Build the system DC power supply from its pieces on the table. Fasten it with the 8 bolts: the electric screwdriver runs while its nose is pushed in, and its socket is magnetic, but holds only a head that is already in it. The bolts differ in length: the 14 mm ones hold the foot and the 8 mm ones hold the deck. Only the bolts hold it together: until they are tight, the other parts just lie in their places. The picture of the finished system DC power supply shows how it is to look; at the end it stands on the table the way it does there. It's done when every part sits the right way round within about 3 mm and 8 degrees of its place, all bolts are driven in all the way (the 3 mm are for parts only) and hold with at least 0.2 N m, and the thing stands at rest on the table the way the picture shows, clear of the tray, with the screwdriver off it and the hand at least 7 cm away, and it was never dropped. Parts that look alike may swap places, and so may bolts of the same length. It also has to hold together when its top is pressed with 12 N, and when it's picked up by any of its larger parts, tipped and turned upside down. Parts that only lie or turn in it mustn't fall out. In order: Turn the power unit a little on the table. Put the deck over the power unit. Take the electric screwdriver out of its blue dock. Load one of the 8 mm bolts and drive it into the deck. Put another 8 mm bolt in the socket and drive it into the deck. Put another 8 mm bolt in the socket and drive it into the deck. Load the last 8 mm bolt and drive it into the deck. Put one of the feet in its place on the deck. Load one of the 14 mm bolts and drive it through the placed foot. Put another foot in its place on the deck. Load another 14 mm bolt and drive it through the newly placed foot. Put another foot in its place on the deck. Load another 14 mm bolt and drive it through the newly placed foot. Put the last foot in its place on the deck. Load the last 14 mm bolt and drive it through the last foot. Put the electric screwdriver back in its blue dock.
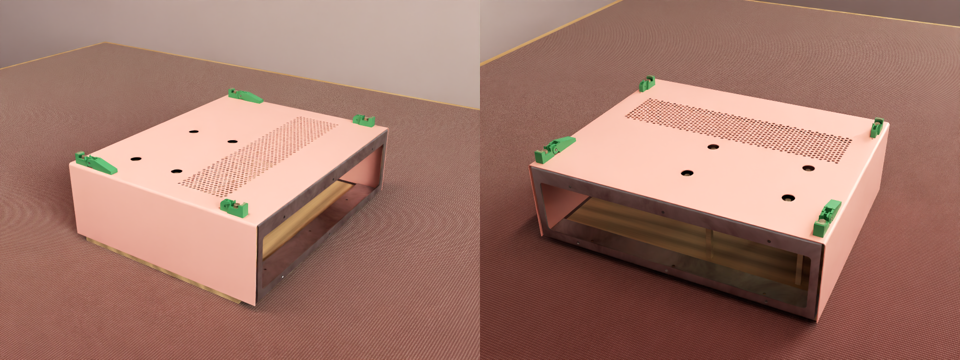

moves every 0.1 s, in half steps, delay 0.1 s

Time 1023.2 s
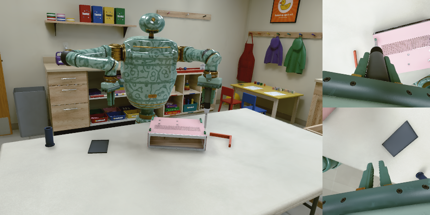C517 R432596564502600500460501408014e367538597 L561581540500600501412499548033e572530613

hold
hold
L501500504
L502504506
L504506505
L501508504
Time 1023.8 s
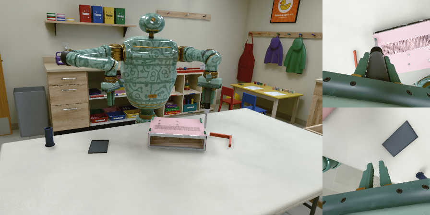C517 R432596564502600500460501408014e367538597 L562582541500600501412499548033e573530613

L500508503
L498506501
L500504500
L500502500
L501500502
